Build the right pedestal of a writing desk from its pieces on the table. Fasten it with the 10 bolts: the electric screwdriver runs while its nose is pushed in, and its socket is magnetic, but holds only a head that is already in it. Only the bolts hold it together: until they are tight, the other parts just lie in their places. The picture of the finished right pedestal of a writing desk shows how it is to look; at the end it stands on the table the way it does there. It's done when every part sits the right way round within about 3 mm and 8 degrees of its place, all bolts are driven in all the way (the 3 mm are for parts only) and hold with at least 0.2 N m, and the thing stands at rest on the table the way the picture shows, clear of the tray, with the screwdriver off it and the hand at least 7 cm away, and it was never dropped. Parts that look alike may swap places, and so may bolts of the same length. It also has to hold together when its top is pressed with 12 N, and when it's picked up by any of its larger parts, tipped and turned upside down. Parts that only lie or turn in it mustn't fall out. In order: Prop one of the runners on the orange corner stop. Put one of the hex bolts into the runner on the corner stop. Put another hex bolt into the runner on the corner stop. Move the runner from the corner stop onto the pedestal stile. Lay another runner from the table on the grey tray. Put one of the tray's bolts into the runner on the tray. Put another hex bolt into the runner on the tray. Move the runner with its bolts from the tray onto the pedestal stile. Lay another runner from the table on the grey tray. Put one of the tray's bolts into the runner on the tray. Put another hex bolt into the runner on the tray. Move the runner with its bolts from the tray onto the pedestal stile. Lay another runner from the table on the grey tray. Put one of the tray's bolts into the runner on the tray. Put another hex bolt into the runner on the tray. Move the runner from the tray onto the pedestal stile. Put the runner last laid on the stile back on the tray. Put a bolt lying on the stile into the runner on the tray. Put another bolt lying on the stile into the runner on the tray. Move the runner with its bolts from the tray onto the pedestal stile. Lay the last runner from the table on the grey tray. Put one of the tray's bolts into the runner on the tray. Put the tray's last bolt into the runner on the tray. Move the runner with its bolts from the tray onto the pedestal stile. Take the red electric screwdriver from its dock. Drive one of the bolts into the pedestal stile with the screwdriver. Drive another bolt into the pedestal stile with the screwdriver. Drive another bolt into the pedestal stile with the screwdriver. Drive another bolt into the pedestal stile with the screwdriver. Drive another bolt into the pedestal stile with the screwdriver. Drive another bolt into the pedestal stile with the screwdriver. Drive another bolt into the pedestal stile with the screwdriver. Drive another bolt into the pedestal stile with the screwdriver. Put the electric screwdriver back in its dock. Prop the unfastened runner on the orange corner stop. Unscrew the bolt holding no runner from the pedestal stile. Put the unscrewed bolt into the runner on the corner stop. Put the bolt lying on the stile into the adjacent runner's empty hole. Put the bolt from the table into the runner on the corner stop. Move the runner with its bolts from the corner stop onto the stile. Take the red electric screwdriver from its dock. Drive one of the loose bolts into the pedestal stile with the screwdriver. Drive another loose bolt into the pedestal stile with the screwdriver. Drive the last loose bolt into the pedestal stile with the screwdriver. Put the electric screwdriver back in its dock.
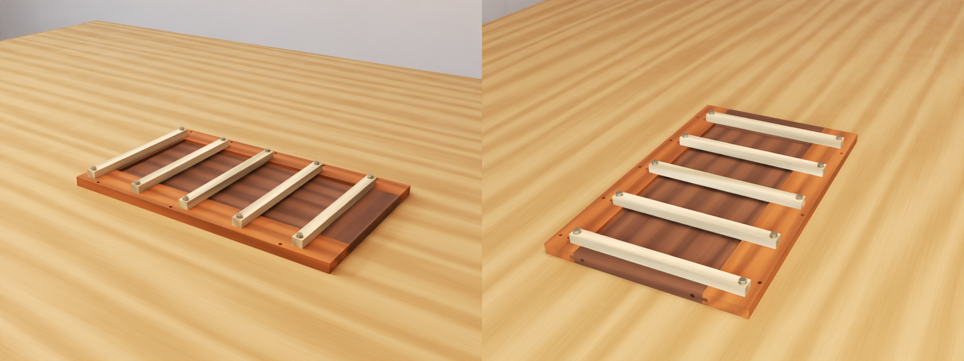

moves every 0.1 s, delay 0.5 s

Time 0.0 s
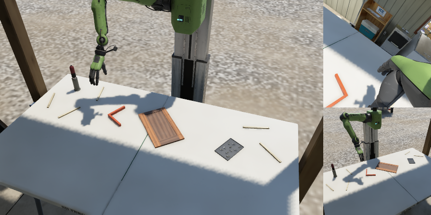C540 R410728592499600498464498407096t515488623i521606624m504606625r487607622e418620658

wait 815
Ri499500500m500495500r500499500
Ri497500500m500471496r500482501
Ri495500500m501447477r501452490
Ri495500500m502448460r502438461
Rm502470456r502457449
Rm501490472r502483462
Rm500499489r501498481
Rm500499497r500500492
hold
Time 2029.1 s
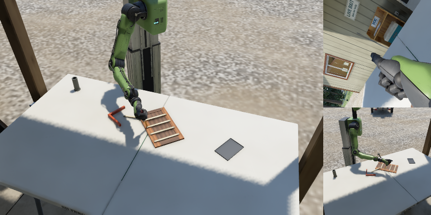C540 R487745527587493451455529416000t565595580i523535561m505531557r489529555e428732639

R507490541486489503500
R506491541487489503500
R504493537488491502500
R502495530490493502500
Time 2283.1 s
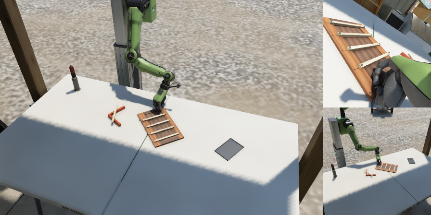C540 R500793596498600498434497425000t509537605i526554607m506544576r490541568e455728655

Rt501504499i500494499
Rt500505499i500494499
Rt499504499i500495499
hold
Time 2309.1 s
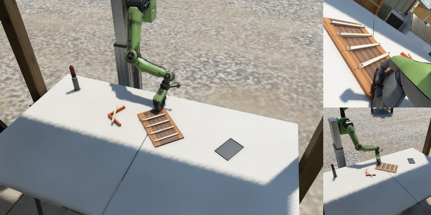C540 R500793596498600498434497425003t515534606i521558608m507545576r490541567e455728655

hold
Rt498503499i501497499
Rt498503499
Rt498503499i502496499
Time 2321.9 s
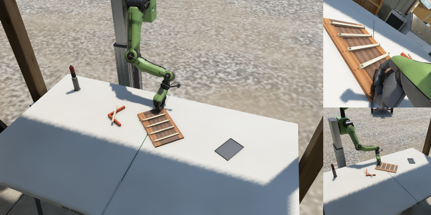C540 R500792596498600497434497425000t513539605i523551607m507545576r490541567e455727655

Rt505497500i496504500
Rt508497500i493504500
Rt507499500i493502500
Rt504501499i496499499
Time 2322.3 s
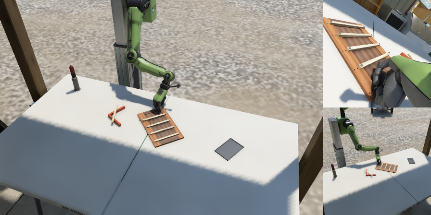C540 R499792596498600498434497425000t510538606i526553608m507545576r490541567e455728655

Rt501503499i499495499
Rt501505499i501493499
Rt500505499
hold
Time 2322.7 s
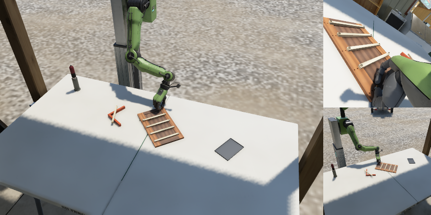C540 R499792596498600497434497425003t517534606i520558608m507545576r490541567e455728655

Rt499503500
Rt498503500i501496499
Rt498503499i502496499
Rt498503499i503496499
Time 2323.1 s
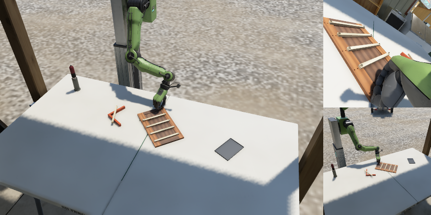C540 R500792596498600497434497425000t518537605i519554607m507545576r490541567e455727655

Rt498504499
Rt498504499
hold
Rt498500501i502500500
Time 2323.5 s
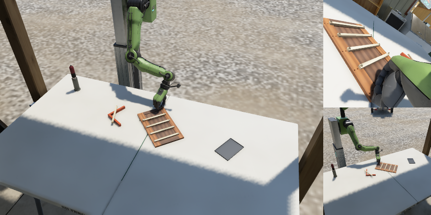C540 R500792596498600497434497425000t516538606i520553608m507545576r490541567e455727655

Rt497497501i504502500
Rt496496501i504503500
Rt499496500i502504500
Rt503497500i497504500
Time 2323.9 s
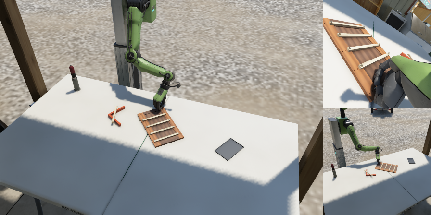C540 R500792596498600497434497425000t513540605i523552608m507545576r490541567e455727655

Rt507497500i493504500
Rt508498500i492503500
Ri495500500
Rt503502499i499496499
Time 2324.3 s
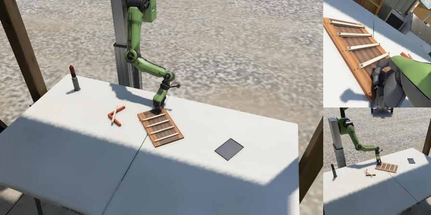C540 R500793596498600498434497425000t509536606i527555608m507545576r490541567e455728655

Rt501505499i501494499
Rt500506499i501494499
hold
Rt498503499i500496499
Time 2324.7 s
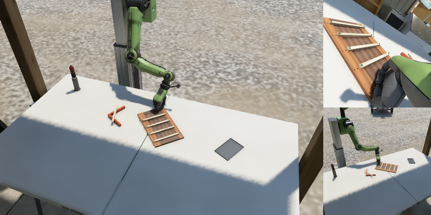C540 R500792596498600497434497425003t518534606i519559608m507545576r490541567e455728655

Ri501496499
Rt498503499
Rt498503499i503496498
Rt497504499
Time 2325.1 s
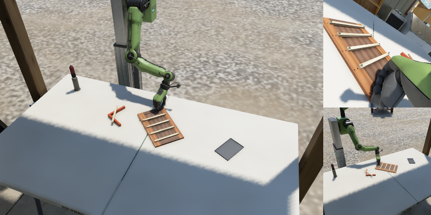C540 R500792596498600497434497425000t518537605i519554608m507545576r490541567e455727655

hold
Ri500496499
Rt499504500
Rt497499501i503501500
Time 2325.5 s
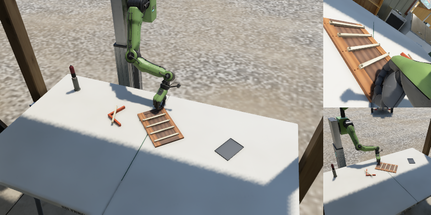C540 R500792596498600497434497425000t516538605i521553608m507545576r490541567e455727655

Rt495497501i504504500
Rt497496500
Rt501496500i499504500
Rt506497500i495504500
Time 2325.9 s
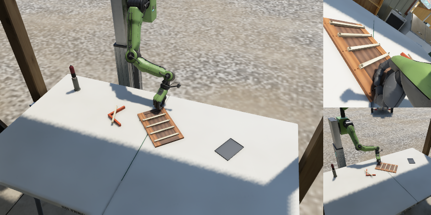C540 R500792596498600497434497425000t513539605i523551608m507545576r490541567e455727655

Rt509498500i493503500
Ri494501500
Rt504501500i497498500
Rt501503499i499495499
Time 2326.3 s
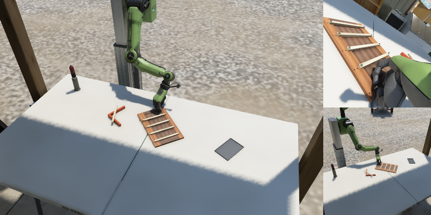C540 R499793596498600498434497425000t509536606i526555607m507545576r490541567e455728655

Rt500505499i500494499
Rt499505499i501495499
hold
Rt499503499
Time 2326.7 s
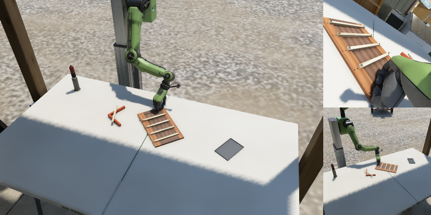C540 R499793596498600498434497425002t518534606i519558607m507545576r490541567e455728655

Rt498503499i501496499
Rt498503499i502497499
Rt498504499i502497499
Rt498504499i502497499
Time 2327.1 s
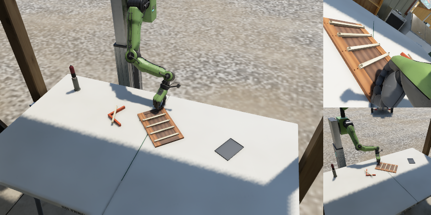C540 R500792596498600497434497425000t517537606i519554607m507545576r490541567e455727655

Ri501496499
Ri501496499
Rt498499500i502500500
Rt496497500i504503500
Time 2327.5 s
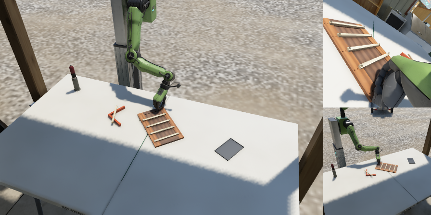C540 R500792596498600497434497425000t515538605i521553607m507545576r490541567e455727655

Rt496496501
Rt499497500i501504500
Rt504497500i496504500
Rt508497500i493504500
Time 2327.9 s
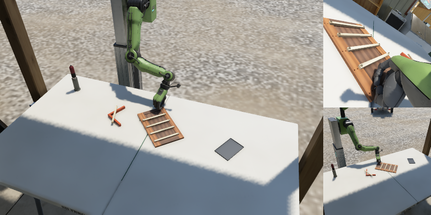C540 R500792596498600497434497425000t512540605i524551607m507545576r490541567e455727655

Rt508498500i493503500
Rt505500500i496500500
Rt502502500i499496500
Rt501505499i501493499
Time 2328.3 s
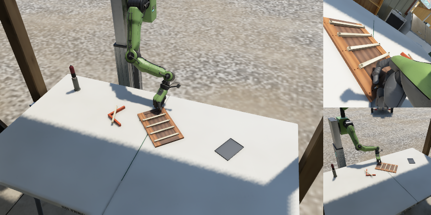C540 R499793596498600498434497425000t511536605i525556607m507545576r490541567e455728655

Rt500505499i501494499
Rt499504499
Ri500497499
Rt498503499i501497499
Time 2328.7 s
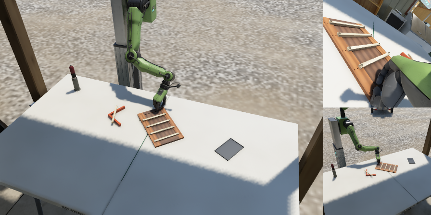C540 R500793596498600498434497425002t518535605i519557607m507545576r490541567e455728655

hold
Rt497503500i502496499
Rt497504500i502496499
Rt497504499i502496499
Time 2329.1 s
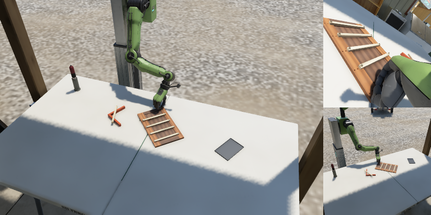C540 R500792596498600497434497425000t518538605i519554608m507545576r490541567e455727655

hold
Rt498500500i502500500
Rt497498500i503503500
Rt496496501i504505501
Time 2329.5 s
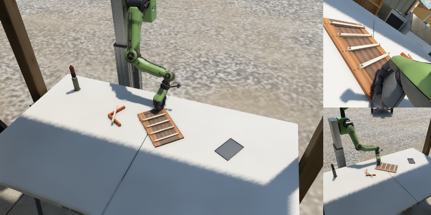C540 R500792596498600497434497425000t515538606i522552608m507545576r490541567e455727655

Rt498497500i502504500
Rt502497500i498504500
Rt506497500i494504500
Rt508498500i492503500
